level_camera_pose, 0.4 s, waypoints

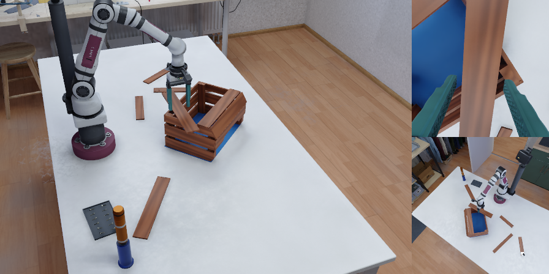R -87 959 1451, 1 100 -5, -92 -1 -39, 61. Camera 1144, 1 61 79, 100 -2 0
R478740613501600495408499461061

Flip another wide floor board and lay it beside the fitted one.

R477737616512594468408498461065
